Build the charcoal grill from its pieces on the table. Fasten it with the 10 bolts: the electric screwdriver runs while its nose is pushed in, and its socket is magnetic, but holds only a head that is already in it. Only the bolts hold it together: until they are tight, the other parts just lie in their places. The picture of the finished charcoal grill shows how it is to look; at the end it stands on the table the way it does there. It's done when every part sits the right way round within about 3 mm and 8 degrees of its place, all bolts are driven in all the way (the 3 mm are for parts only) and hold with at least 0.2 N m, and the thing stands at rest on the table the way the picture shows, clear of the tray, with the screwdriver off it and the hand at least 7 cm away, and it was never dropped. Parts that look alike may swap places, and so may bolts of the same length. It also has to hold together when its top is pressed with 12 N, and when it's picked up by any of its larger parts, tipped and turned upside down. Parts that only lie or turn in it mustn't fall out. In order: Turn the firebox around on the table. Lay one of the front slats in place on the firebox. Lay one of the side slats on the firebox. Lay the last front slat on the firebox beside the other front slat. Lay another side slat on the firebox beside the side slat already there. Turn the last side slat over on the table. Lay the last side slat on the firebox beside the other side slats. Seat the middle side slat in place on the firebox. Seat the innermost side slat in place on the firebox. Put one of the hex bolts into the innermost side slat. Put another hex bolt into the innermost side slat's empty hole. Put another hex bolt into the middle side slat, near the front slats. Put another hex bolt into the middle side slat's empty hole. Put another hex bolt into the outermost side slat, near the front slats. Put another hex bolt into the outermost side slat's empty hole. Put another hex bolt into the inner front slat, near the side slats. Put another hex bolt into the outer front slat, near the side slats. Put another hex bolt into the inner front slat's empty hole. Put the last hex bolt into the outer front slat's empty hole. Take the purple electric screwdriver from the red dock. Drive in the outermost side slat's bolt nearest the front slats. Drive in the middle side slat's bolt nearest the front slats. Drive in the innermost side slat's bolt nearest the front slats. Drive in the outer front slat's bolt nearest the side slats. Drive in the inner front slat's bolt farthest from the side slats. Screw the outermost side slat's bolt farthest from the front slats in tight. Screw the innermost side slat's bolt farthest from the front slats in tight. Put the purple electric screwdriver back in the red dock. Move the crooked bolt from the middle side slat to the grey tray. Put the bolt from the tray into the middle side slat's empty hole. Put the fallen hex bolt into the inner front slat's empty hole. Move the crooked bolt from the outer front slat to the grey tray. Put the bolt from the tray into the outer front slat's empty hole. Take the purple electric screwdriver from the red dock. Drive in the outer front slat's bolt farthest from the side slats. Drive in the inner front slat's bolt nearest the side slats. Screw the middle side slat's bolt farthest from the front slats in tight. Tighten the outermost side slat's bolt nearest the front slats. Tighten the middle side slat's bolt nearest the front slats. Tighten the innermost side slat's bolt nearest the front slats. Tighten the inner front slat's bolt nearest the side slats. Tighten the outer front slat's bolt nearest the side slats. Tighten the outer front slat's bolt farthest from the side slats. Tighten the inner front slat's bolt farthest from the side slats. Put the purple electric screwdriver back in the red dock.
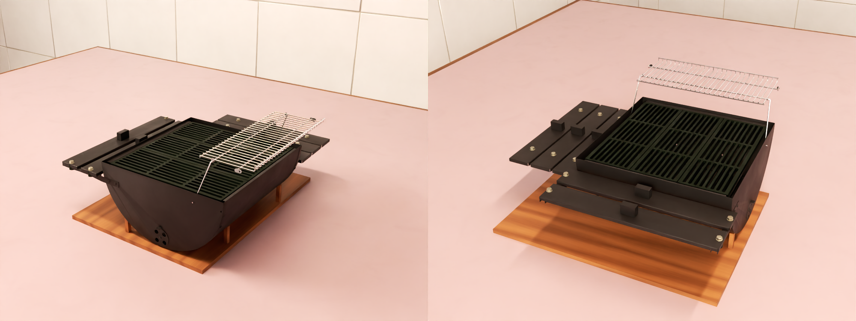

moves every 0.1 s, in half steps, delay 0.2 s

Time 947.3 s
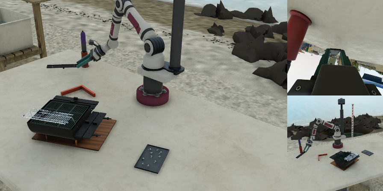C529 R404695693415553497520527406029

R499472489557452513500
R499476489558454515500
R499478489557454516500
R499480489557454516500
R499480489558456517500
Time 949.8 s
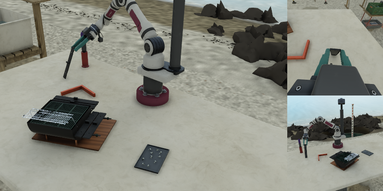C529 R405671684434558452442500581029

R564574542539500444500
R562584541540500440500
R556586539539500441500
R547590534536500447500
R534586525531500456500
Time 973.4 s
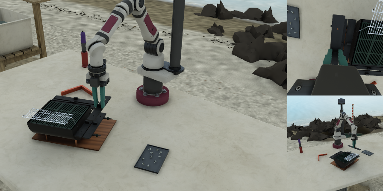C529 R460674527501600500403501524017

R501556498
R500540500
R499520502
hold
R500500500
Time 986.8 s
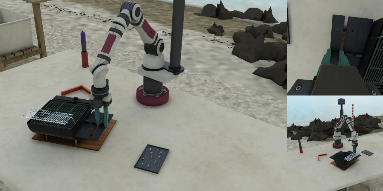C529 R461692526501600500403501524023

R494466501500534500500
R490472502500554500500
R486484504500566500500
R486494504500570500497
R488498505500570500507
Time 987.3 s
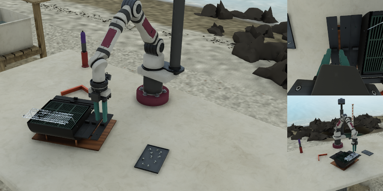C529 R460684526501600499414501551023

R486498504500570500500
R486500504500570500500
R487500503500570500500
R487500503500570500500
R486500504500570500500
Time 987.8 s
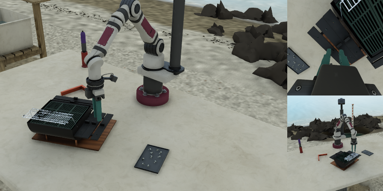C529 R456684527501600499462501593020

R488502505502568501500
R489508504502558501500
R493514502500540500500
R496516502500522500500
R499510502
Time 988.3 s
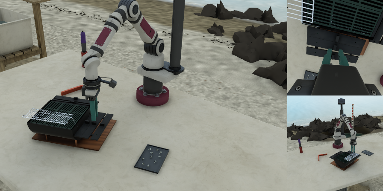C529 R452685528500600500520500598020

hold
hold
hold
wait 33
R498504499
R498508499
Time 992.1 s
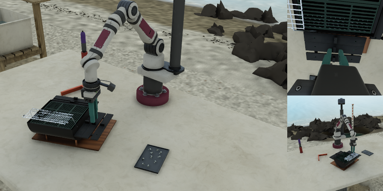C529 R452687528500600500526500597020

R500514500
R500516500
R500516500
R500512500
R500508500
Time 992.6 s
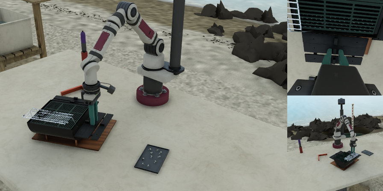C529 R452690528500600500526500597020

hold
hold
R500500500499500502480
hold
hold
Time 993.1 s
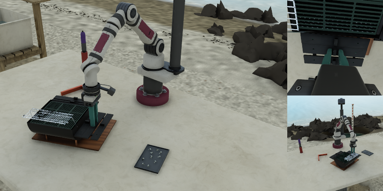C529 R452691528499600499526501597017

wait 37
R500498500
R502496501
R502490501
R501488498
R503490497500498503500
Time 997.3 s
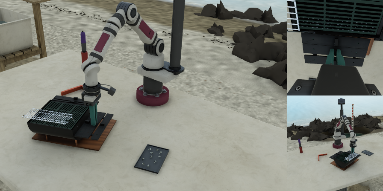C529 R452691528499600499526501597007

R504496498
R504500498500498503500
hold
R500500500
hold
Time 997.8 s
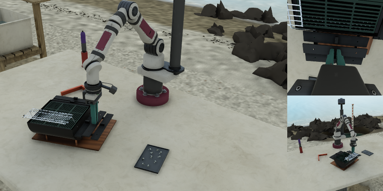C529 R453689527497600499524501597007

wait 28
R500502500
R500504500
R500506500
R500508500
R500508500
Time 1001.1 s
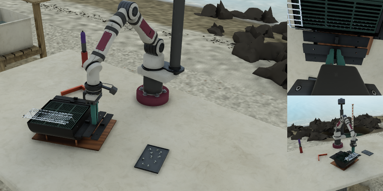C529 R453690527497600499524501597007

R500506500
R500504500
R498502499
R500502500
R500502503
hold
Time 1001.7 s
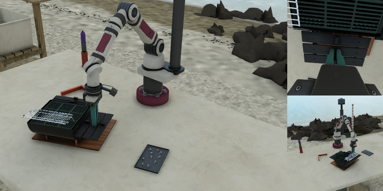C529 R453691527498600499524501597007

R500502500
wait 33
R500502500500500500514
R500502500500500500510
hold
hold
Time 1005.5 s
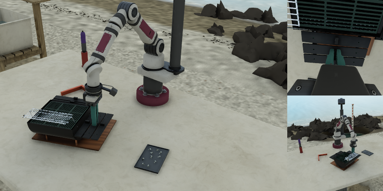C529 R453691527497600499524501597016

hold
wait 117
R500498500
R500486500
R497472500500500500503
R478468505
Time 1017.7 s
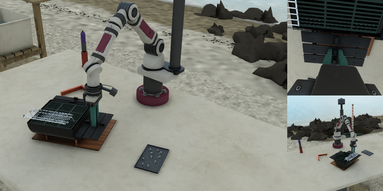C529 R453691527497600499524501597017

R454470511501502496500
R457488511
R472510508500500497500
R486514504
hold
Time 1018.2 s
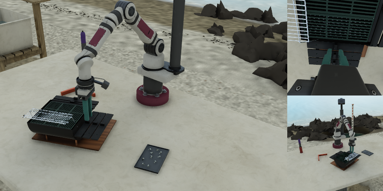C529 R445685529500600499525501597020

hold
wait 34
R500502500
R500506500
R500512500
R502516501
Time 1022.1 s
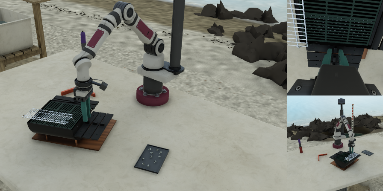C529 R444687529500600499525501597020

R502518501
R500514500
R500510500
hold
hold
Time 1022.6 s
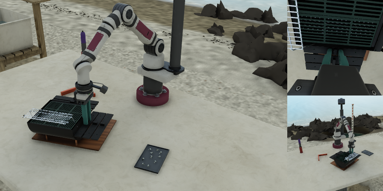C529 R445691530500600499525501597020

R500500500500502500480
hold
R500500500500500500500
hold
hold
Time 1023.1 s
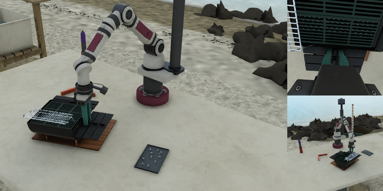C529 R445691530500600499526501597010

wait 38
R500496500
R500494500
R500490500
R500490500
R500492500500498500500
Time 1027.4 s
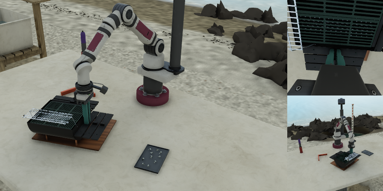C529 R445690530500600499526501597007

R502496501
hold
hold
hold
hold
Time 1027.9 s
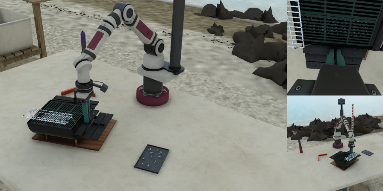C529 R445689530500600499525501597007

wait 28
R500502500
R500506500
R500508500
R500508500
R500506500
R500504500
R500502497
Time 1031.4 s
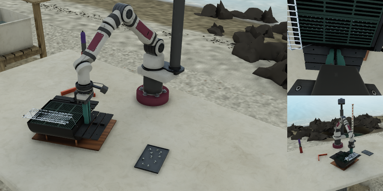C529 R445691530500600499525501597007

hold
R500502503
hold
hold
R500500500
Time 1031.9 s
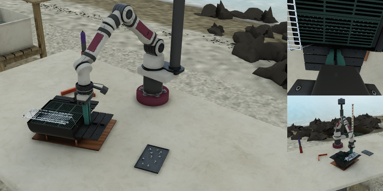C529 R445691530500600499525501597007

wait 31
R500500500500500500515
R500500500500500500510
hold
hold
hold
hold
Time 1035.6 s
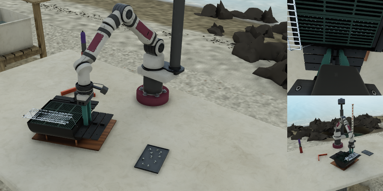C529 R445691530500600499525501597017

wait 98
R500496500
R503480500
R514468493500498500500
R540468476499494494500
R568478463499492492500
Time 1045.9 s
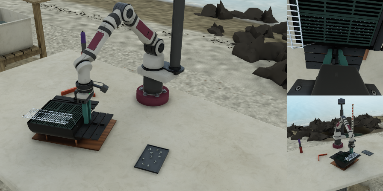C529 R446688529500600499524501597017

R582490454498492490500
R589502449499490489497
R593508447499488489500
R594508446499488489500
R593506445497490487497
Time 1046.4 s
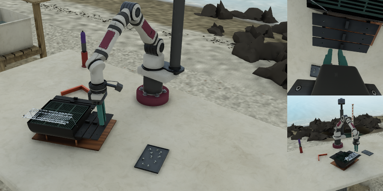C529 R467685517507600499516500599014

R592506446497490487500
R594506446497490487500
R590510448496490489500
R580524454496492489500
R562536466496494492500
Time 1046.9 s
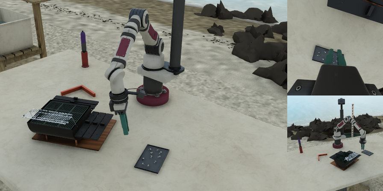C529 R492687504517599499506500600011

R535536480497496495500
R512530492
R501516498
R500506500
hold
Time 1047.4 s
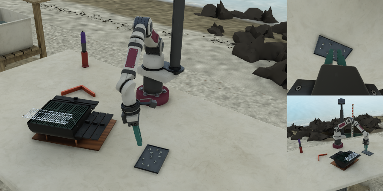C529 R500694499520598499503501600011

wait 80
R502498501
R503490503502500501500
R505480507502498504500
R518492523500494513500
R531514541499490523500
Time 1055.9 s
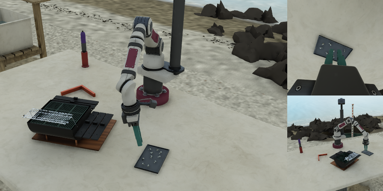C529 R500693499520598499503501600011

R535534545500488526500
R531544538501490524500
R519540524501494514500
R507530511
R502518504
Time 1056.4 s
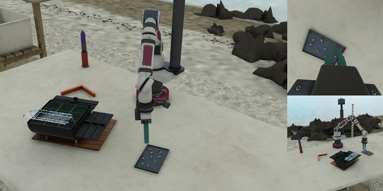C529 R508700509501600499494501600011

R500506500500500500500
hold
hold
hold
hold
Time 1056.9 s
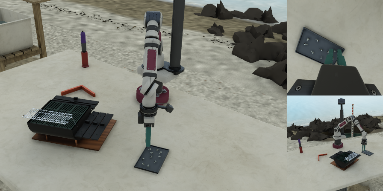C529 R508703509500600499494501600011

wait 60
R502502501
R506506499
R511510499
R517518501
R520524504
R514524502500502500500
R507518501
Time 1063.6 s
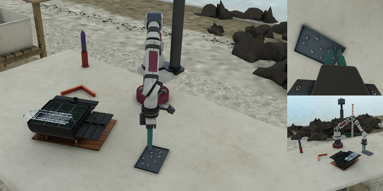C529 R511706510500600499494501600011

R503512500500500500500
R502508501
hold
hold
hold
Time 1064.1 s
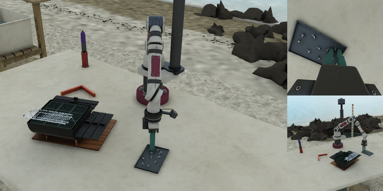C529 R512710510500600499494501600011

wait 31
R498500499
R498504499
R500506500500500500497
R500504500500500500507
R500500500500500500507
R500500500500500500507
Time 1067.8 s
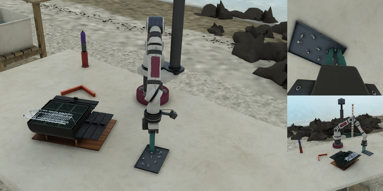C529 R512710510500600499494501600007

R500500500500500500507
hold
R500500500500500500507
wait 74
R500494500500498500500
R499478502502496501500
R488464508507486504500
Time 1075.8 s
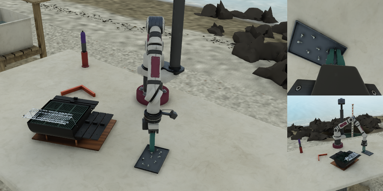C529 R512710510500600499494501600006

R472458518517464511500
R460460526524448515500
R453468531529438519500
R449474533532436518500
R446478533534436518500
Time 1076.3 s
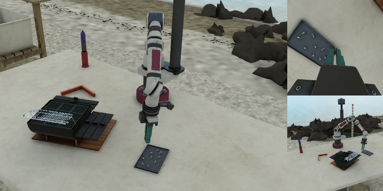C529 R505700515489599512461485591006

R446480533538436516500
R446478533540436515500
R446476533540438515500
R446476533541438513500
R448476532544440513500
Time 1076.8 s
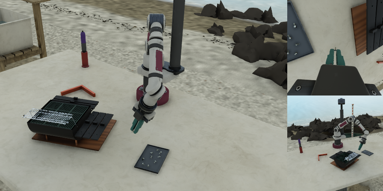C529 R491694524464589529423455546006

R448476532545440511500
R447474529548442511500
R446474528548442511500
R446474528549444512500
R447474529551446511500
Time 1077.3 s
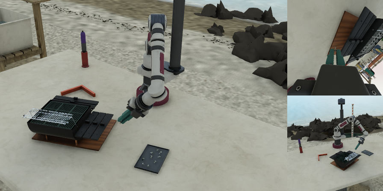C529 R477688532439571535421442480006

R449474527552446512500
R449474527552446512500
R449474527554448514500
R447474526555452515500
R447478523555454515500
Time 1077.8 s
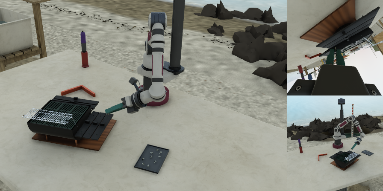C529 R464681539419551529447456428006

R445486525557454516500
R451504522551458514500
R462532518538468511500
R474546512525480508500
R486544507513490503500
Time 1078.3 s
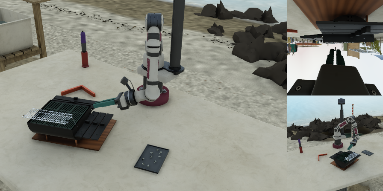C529 R449680545405529511487496401006

R496530502
R499516502
hold
R500500500
hold
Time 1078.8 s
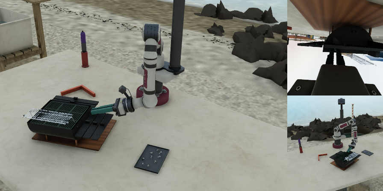C529 R447687546404527508492501400006

hold
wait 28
R500502500500500503500
R500504500502498507500
R502504501502498507500
R502504501
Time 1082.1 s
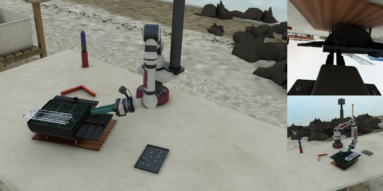C529 R447687546403524508492502400006

R502504504
hold
R500502500
R500504500
R500504500
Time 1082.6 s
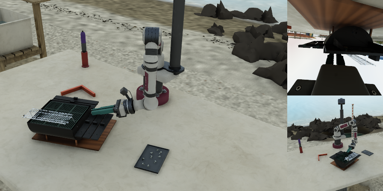C529 R448688546403523508492502400006

R500504500
R500504500
hold
hold
hold
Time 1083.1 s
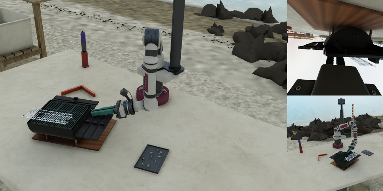C529 R448689546403523508492502400006

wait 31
R500500500498500499500
R500500500497502495500
R499502502496502492500
R497502500496500492500
R497500500498500493500
hold
hold
